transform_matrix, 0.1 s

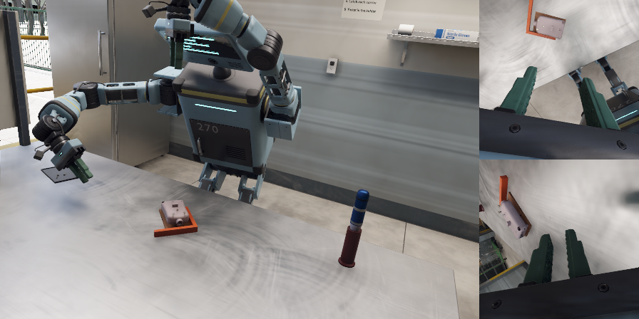R 545 -295 91, 3 74 -67, 7 -67 -74, 17. L 478 -10 492, 0 0 -100, -75 -66 0, 53. Base. Camera 1410 498 603, -90 -28 -35, -33 94 10
right matrix: 0.997 0.069 0.028 0.545 0.025 -0.667 0.744 -0.295 0.070 -0.742 -0.667 0.091; gripper: 0.017
left matrix: 0.656 -0.755 0.004 0.478 -0.755 -0.656 -0.005 -0.010 0.006 0.000 -1.000 0.492; gripper: 0.053
base: 0.000 0.000 0.000

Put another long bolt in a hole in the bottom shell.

right matrix: 0.982 -0.182 0.056 0.538 -0.171 -0.713 0.680 -0.329 -0.084 -0.677 -0.731 0.090
left matrix: 0.657 -0.754 0.006 0.478 -0.754 -0.657 -0.003 -0.010 0.006 -0.002 -1.000 0.492
